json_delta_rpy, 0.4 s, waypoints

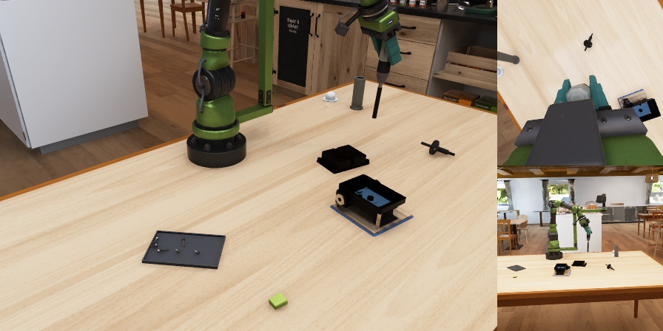R 309 325 287, 18 45 -87, 93 -36 0, 35. Camera 875 -647 553, -66 58 -48, 66 75 0

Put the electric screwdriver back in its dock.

{"arm": {"position": {"x": -100.1, "y": 110.4, "z": 11.3}, "rotation": {"roll": 0.1, "pitch": 0.5, "yaw": 11.2}, "grip": 0.27}}
